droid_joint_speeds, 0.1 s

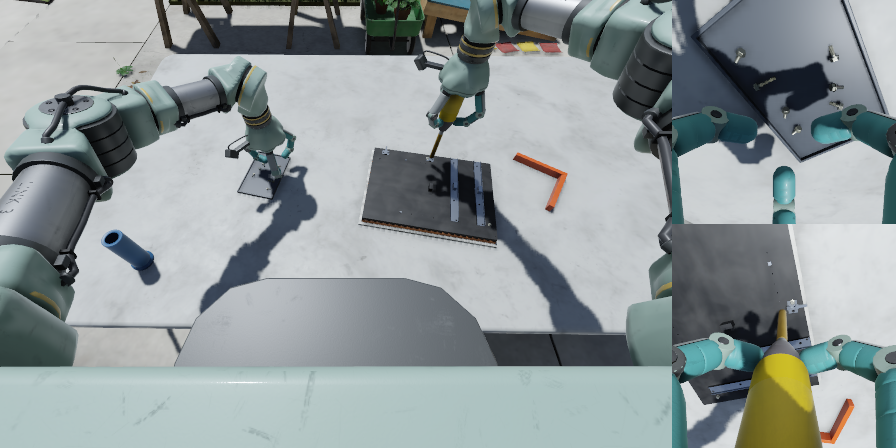R joints 96 27 -109 57 -105 95 -126, 641 -252 918, 0 0 -100, 57 -82 -1, 28, tips 0 -25 132, 18 10 132, -17 11 132. L joints 79 22 -96 61 -118 83 90, 628 155 793, 7 -8 -99, 28 96 -6, 43, tips 0 30 133, 26 -15 133, -26 -15 133. Torso joints 349. Base. Head 0 59. Camera 97 -1 1368, 52 0 -86, 0 -100 0

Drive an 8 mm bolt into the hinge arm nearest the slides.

[-0.01, 0.01, 0.03, 0.00, -0.03, 0.02, 0.53, 0.91, 0.000, 0.000, 0.000, 0.000, 0.000, 0.000, 0.000, 0.000, 0.000, 0.00, 0.00, 0.00, 0.00, 0.00, 0.00, 0.00, 0.69, 0.000, 0.000, 0.000, 0.000, 0.000, 0.000, 0.000, 0.000, 0.000, 0.000, 0.000, 0.000, 0.00, 0.00, 0.00]
